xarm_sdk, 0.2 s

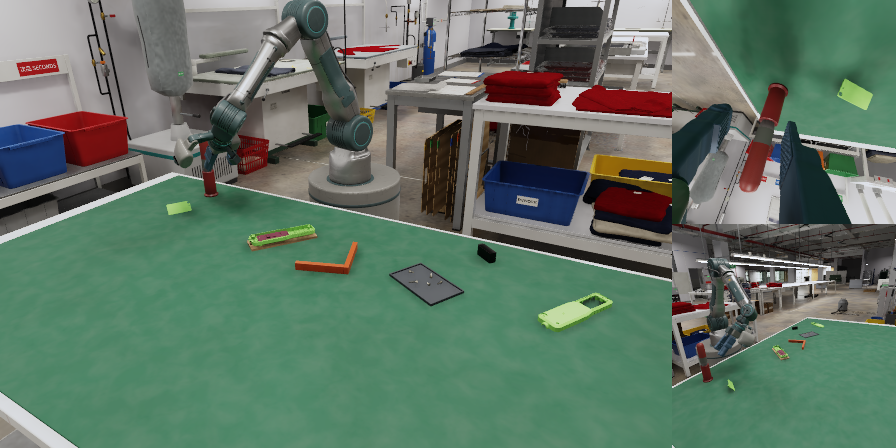R 431 -283 131, -24 -66 -71, 94 -34 0, 62. Base. Camera 1442 803 588, -77 -47 -43, -52 86 -2
arm.set_servo_cartesian([431.1, -283.2, 131.0, -179.8, 44.6, 70.4])
arm.set_gripper_position(588)
base.move(0.0, 0.0, 0.0)

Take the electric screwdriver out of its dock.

arm.set_servo_cartesian([431.1, -284.2, 130.8, -179.8, 44.6, 70.4])
